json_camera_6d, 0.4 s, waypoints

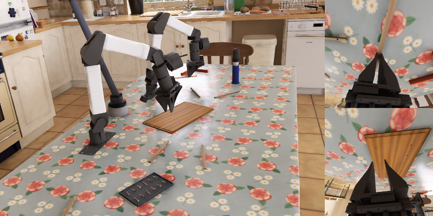R 25 7 1402, 34 81 49, -76 -7 64, 30. L 160 -197 1973, 10 94 33, -7 -33 94, 8. Camera 1389, -7 -92 -38
{"right": {"position": [0.025, 0.007, 1.402], "rotation": [-0.553, 0.587, -0.591, -0.762, -0.070, 0.644], "gripper": 0.030}, "left": {"position": [0.160, -0.197, 1.973], "rotation": [-0.992, 0.121, -0.031, -0.069, -0.326, 0.943], "gripper": 0.008}}

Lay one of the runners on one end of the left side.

{"right": {"position": [0.041, 0.000, 1.428], "rotation": [-0.188, 0.624, -0.759, -0.876, 0.243, 0.417], "gripper": 0.030}, "left": {"position": [0.147, -0.168, 1.852], "rotation": [-0.970, 0.073, 0.231, 0.218, -0.148, 0.965], "gripper": 0.006}}
